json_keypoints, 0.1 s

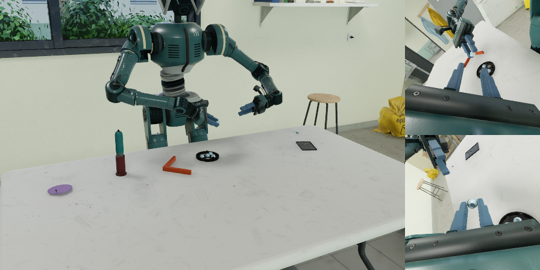R 385 49 925, 0 87 -50, 85 -26 -45, 21. L 378 197 963, 1 -97 -23, -62 17 -76, 34. Base. Camera 1934 -759 1491, -85 40 -34, 43 90 1
{"right": {"points": [385.0, -54.9, 985.2, 367.7, 54.4, 934.3, 403.1, 43.5, 915.8]}, "left": {"points": [376.4, 314.0, 990.0, 361.3, 201.8, 941.9, 395.0, 192.6, 983.2]}, "base": [0.0, 0.0, 0.000]}

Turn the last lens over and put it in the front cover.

{"right": {"points": [383.8, -49.8, 979.6, 367.5, 41.3, 900.7, 401.1, 26.6, 886.6]}, "left": {"points": [368.6, 354.4, 989.9, 351.6, 250.2, 926.7, 388.2, 235.8, 963.8]}, "base": [-0.1, -0.1, 0.000]}
